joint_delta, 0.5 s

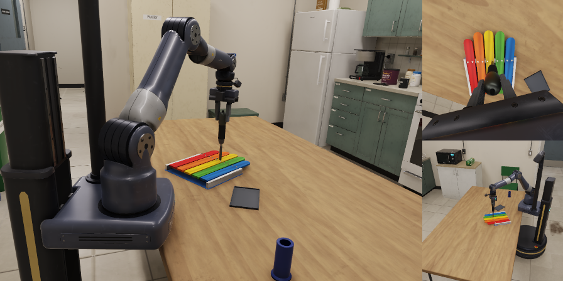R joints -60 47 54 0 79 0, 343 496 218, -1 -1 -100, 87 -49 0, 34. Torso joints 472. Base. Camera 234 -770 522, 5 95 -30, 100 -4 4

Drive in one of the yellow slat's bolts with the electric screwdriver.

R498501503498491502466 B500500500
